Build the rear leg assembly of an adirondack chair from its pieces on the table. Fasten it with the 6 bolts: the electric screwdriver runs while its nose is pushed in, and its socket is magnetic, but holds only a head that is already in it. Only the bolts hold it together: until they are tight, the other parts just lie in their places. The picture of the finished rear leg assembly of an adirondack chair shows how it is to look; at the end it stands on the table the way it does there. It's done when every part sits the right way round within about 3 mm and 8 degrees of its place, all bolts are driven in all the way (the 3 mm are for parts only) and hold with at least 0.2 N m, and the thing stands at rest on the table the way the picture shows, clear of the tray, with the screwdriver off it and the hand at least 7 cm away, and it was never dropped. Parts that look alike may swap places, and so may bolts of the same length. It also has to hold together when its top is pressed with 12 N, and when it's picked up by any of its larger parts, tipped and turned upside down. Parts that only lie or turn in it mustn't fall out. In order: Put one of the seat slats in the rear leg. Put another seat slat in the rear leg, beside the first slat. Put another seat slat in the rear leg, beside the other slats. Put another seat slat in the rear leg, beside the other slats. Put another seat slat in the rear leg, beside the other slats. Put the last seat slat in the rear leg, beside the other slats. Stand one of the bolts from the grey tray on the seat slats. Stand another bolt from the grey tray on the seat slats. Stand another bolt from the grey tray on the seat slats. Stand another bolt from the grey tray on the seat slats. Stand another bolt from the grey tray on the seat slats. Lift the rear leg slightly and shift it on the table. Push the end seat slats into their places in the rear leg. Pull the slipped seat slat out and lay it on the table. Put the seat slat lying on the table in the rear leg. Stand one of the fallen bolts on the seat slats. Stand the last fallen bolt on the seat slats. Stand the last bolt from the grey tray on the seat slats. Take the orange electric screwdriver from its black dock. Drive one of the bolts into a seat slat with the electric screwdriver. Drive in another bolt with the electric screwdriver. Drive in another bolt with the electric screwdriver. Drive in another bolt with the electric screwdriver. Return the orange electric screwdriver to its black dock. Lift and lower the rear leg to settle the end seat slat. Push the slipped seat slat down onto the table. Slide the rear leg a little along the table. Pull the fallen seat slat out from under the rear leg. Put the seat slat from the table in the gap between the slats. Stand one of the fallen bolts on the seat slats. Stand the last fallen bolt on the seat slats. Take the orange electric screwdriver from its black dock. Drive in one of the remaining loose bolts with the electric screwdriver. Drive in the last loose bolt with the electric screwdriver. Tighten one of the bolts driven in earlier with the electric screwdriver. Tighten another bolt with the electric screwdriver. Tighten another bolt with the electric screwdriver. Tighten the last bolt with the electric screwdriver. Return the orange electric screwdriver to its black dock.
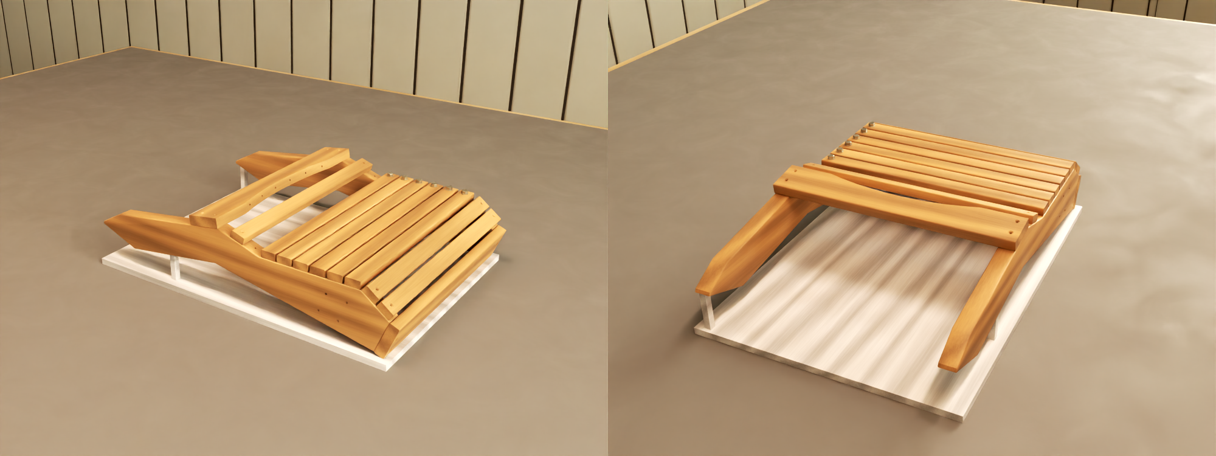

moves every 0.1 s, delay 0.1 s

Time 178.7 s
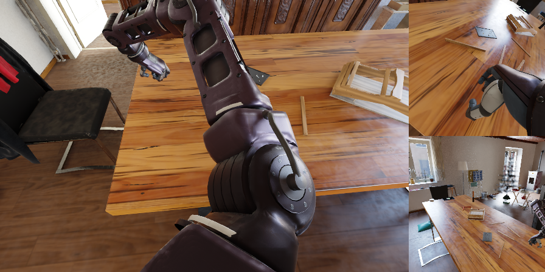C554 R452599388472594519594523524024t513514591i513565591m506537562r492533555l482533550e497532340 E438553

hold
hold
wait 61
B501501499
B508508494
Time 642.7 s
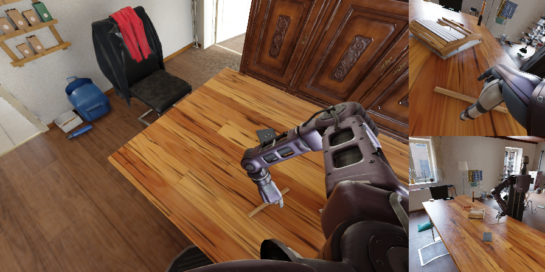C554 R567668306534593514538500408053t512495604i512583605m506536562r492534556l482533550e576574309 E486553

R500501496492492504500
R499501497494495503500e498499501
R499500498496497502500
hold
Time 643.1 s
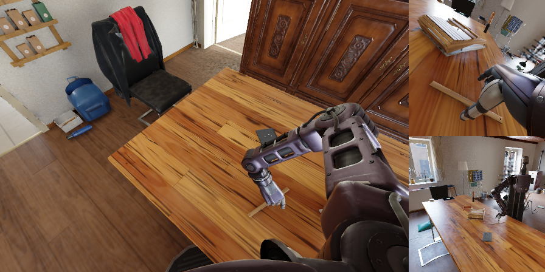C554 R566669305527596507548493413053t512495604i512583605m506536562r492534556l482533550e576574309 E486553

hold
R499500499500500500500
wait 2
Rt500503500i500498500
R500501499t500507496i500490492
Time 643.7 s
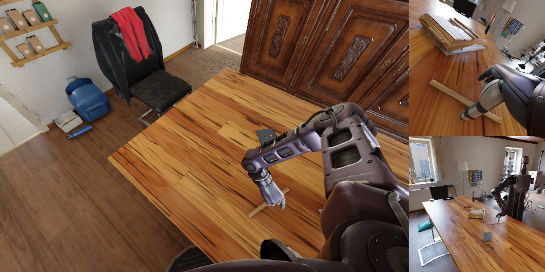C554 R566669304526597505550492414053t512495604i512583605m506536562r492534556l482533550e575574309 E486553

R500504499t500511490i500487487
R500509500t500512487i501489487
R499514500t500510489i501492492
R499517499t501510494i502490498
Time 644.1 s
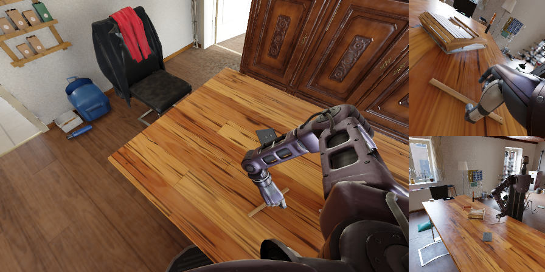C554 R566672305526597505550492414032t513508594i513569593m506536562r492534556l482533550e575575309 E486553

R499518499t501509498i501489500
R499513499t501506499i501495500
R500508500i500496500
hold
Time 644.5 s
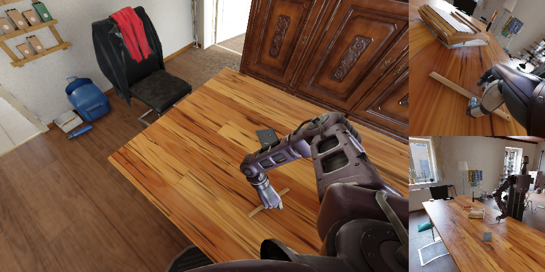C554 R566678304526597505550491414018t514517591i514559592m506536562r492534556l482533550e572581309 E486553

hold
Rt500503500
R499500499
Rt500503500
Ri501496498r500500499l500500499
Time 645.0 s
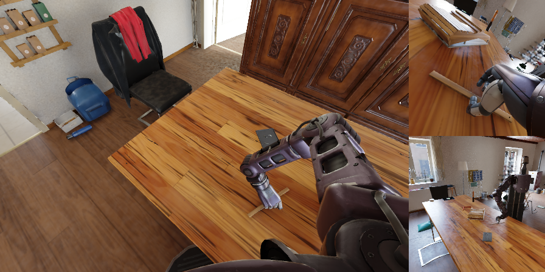C554 R567679305526597505550492414014t514520590i514557592m506536562r492534556l482533550e572581309 E486553

Rt500505498i501493497m500500498r500500498l500500498
Rt500501500i500501500m500500501r500500501l500499500
Ri499503501r500500501l500500501
hold
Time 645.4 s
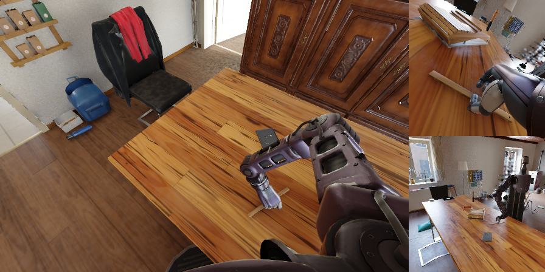C554 R566679304526597505550492414008t514524589i515553590m506536561r492534554l482533549e571581309 E486553

hold
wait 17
R499501499
R498503499
R497507498
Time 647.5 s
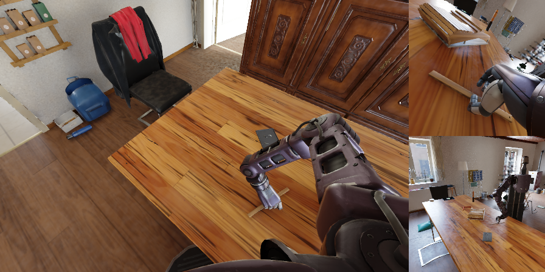C554 R566679304526597505550492414012t514523590i514557591m506536563r492534556l482533550e571581309 E486553

R497510497
R498511497
R498510498
R499507499
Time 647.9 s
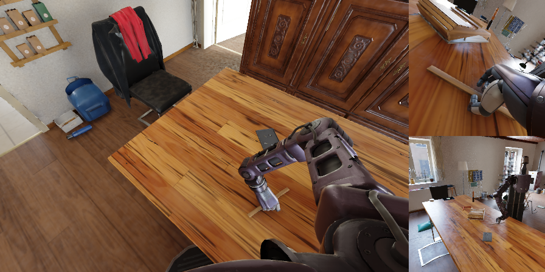C554 R566683304526597505550492414012t514522590i514557591m506536563r492534556l482533550e570584308 E486553

hold
hold
R499500499
R499500499500501500500
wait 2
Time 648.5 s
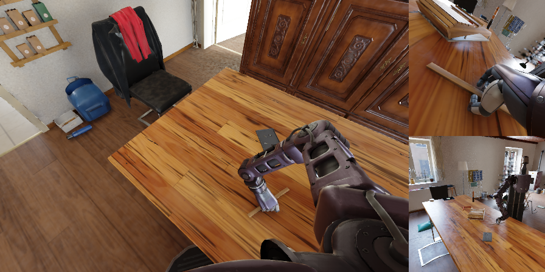C554 R566684304526597505549492413012t514522590i514557591m506536563r492534556l482533550e569586308 E486553

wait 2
R499500500
hold
R499501499
hold
R500501499
hold
Rt500505500i500495500
hold
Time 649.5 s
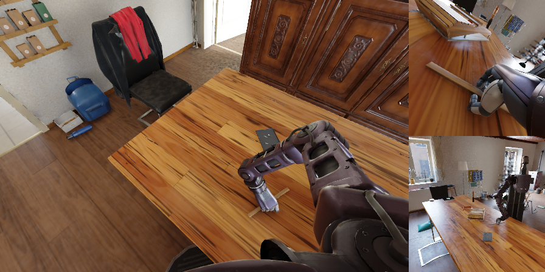C554 R566685304525597505549492413012t514523590i514557591m506536563r492534556l482533550e569586308 E486553

Ri501495500
Ri500495500
Ri500495500
Rt500500501i500501500
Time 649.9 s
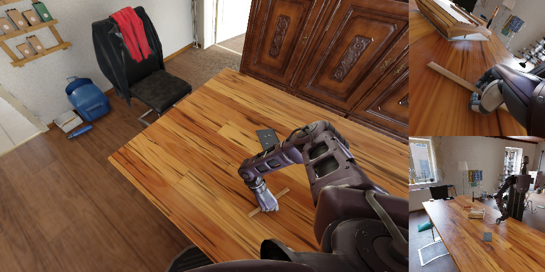C554 R566685304525597505549492413005t514527590i515551592m506536563r492534556l482533550e569586308 E486553

Rt500499500i500499499m500500499r500500499l500500499
Rt501502498i501496497m500500498r500500498l500500498
Rt500504498i501493497m500500497r500500497
R499500500t501505498i501495498m500500497l501500498
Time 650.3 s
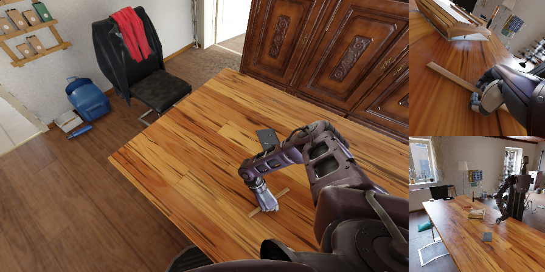C554 R566685304526597505549492413005t514526590i515550591m506536562r492534555l482533549e569586308 E486553

Rt501506498i501494498m500500497r500500498l501500498
Rm500500497r500500498
Rr500500498l500500498
Rm500500497r500500498l500500498
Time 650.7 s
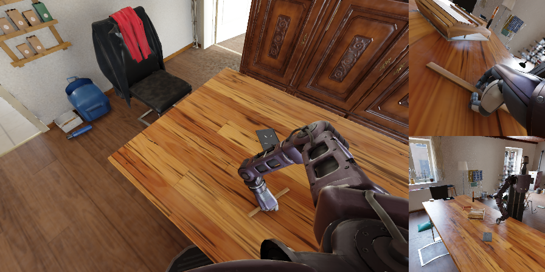C554 R566685304526597505549492413004t515527590i515549591m506536558r492534552l483533547e568586308 E486553

Rr500500498
Rm500500497r500500498l500500498
Rr500501498
Rm500501498
Rr500501498l500501499
hold
Rm500501499r500501499
R499499499l500501499
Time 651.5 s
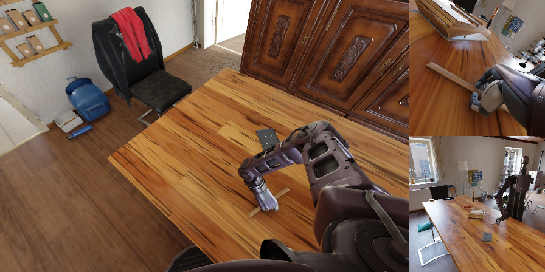C554 R566685304526597505549492413004t515527590i515549591m506537553r492535548l482534543e568586308 E486553

R499497499
R500488499r499501499
R500477499i501494497
R500466499
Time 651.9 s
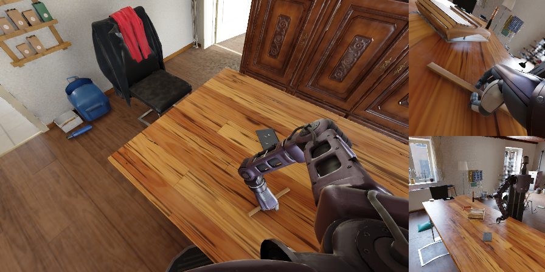C554 R566682304526597505549492413005t515526590i515549591m506538553r491536547l482535543e569585308 E486553

R499461499
R499457499
R498457499e517469501
R498456499
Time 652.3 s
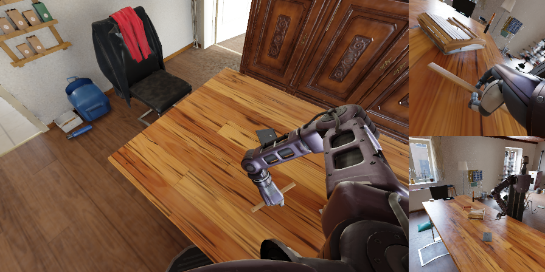C554 R565667304525597506549492413005t515526590i515549591m506538553r491536547l482535543e577575309 E486553

R498456500e512466501
R499459500e510467500
R500463500e507469501
R500473500
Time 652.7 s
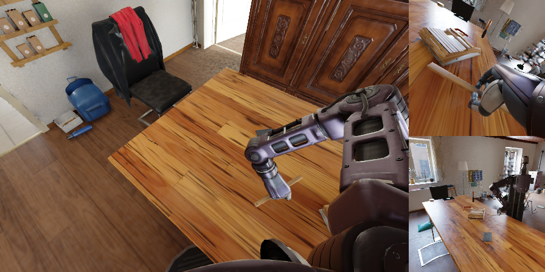C554 R565651304525597506549492413005t515526590i515549591m506538552r491536547l482535543e582562309 E486553

R500485500e502487500
R500493500
hold
hold
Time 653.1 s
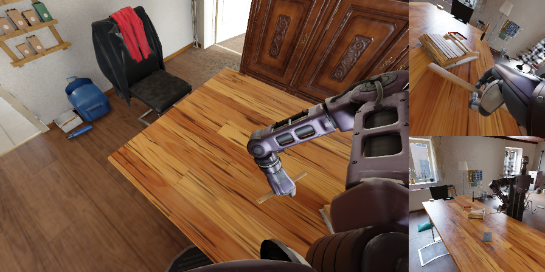C554 R565644304525597505549492413005t515526590i515549591m506538552r491536547l482535543e583555309 E486553

hold
hold
Rt500506498 B499499500
B494493497
B485483492
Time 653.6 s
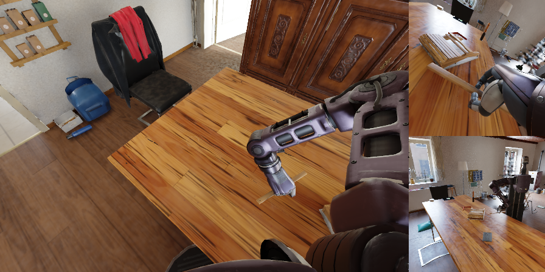C554 R565644304526597505549492413005t515526590i515549591m506538552r491536547l482535543e583555309 E486553

Rt500507497i501493497 B474471486
B466463482
B461457480
B459455479
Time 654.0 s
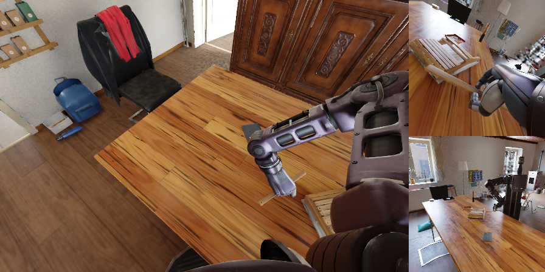C554 R566644303526597505549492413005t514526590i515549592m506538552r491536547l482535543e580555310 E486553

B461458480
B466464483
B475472487
B484482492
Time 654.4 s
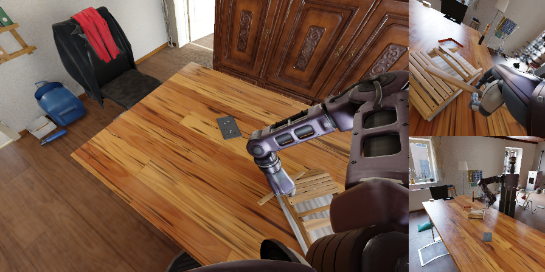C554 R565644304525597505549492413005t514526590i515549592m506538552r491536547l482535543e579555311 E486553

Rt501507497
hold
hold
R499500500
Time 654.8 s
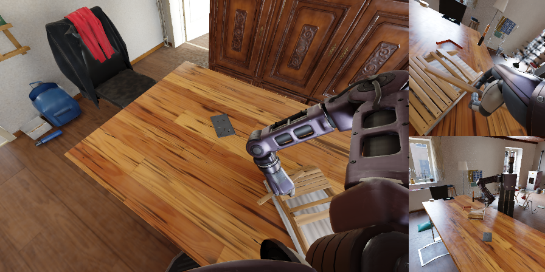C554 R565644304526597505549492413005t514526590i515549592m506538552r491536547l482535543e582555309 E486553

hold
hold
hold
hold
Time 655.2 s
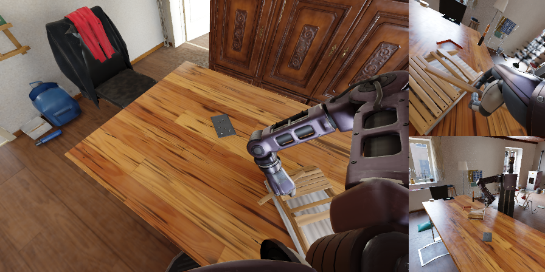C554 R565645304525597505549492413005t514526590i515549592m506538552r491536547l482535543e582555309 E486553

hold
hold
hold
hold
hold
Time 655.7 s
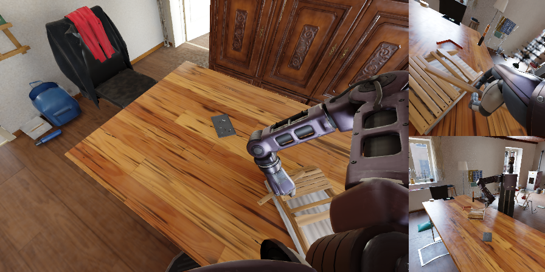C554 R565644304526597505549492413005t514526590i515549592m506538552r491536547l482535543e583555309 E486553

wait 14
R500500499
R502500499
R509502499499502500500t502507497
R519505500498504499500
R530509500496506499500
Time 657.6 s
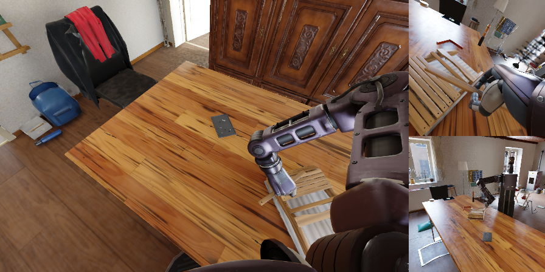C554 R567645304526597505548491413005t514526590i515549592m506538552r491536547l482535543e584555308 E486553

R537511501496508499500
R541511501495509499500
R542511500495509499500e512505489
R541512500496508499500t500507497
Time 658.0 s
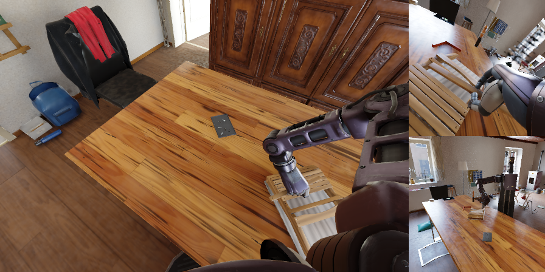C554 R580649304527596496539486409005t515526590i515549592m506538552r491536547l482535543e590558303 E486553

R539513499496508499500
R533515499496507499500
R524517500497505499500
R513517500
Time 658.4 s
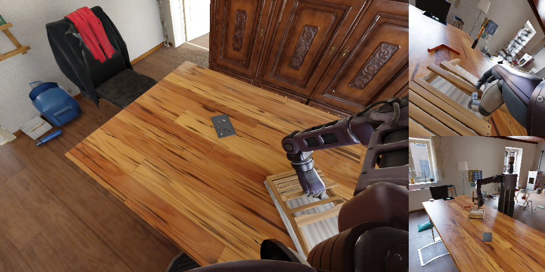C554 R596655304526596487529479406005t515526590i515549592m506538552r491536547l482535543e592561300 E486553

R504515500
R500510499
R499505499
hold
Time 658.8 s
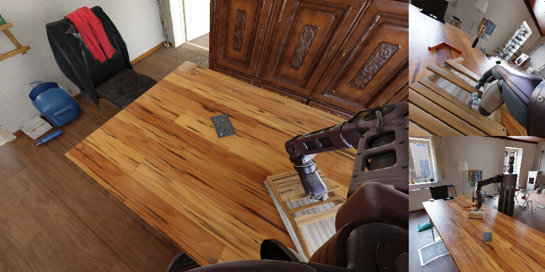C554 R599661304527595485527478406005t515526590i515549592m506538552r491536547l482535543e590566301 E486553

R499500500
hold
hold
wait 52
Ri502493496
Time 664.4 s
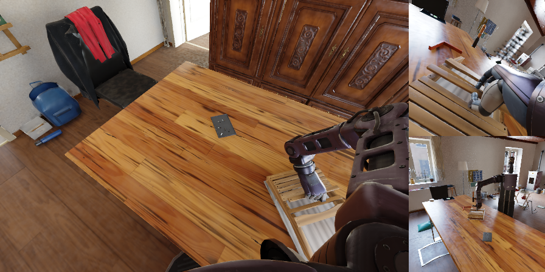C554 R599661304527595486527478406005t515526590i515549592m506538552r491536547l482535543e590567301 E486553

hold
hold
hold
Ri500493496
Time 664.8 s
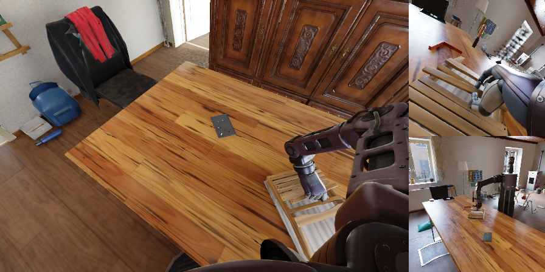C554 R599661304527595486527478406005t515526590i517548592m506538552r491536547l482535543e590567301 E486553

hold
hold
hold
hold
